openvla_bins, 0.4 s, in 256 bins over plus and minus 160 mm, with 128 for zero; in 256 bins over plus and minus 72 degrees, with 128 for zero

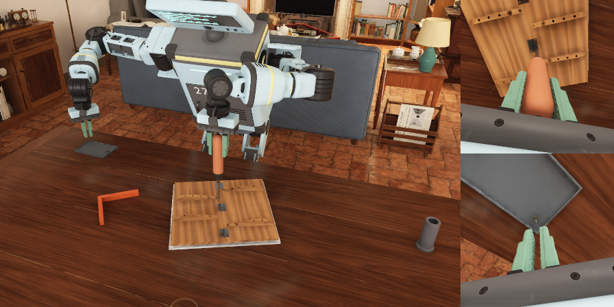R -595 -83 1629, -3 85 53, -85 25 -45, 9. L -36 -7 1155, -1 87 49, -94 -18 29, 32. Base. Camera 784, 1 -87 -50

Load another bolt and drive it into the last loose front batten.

128 128 128 128 128 128 22 129 130 129 128 128 128 1 128 128 128
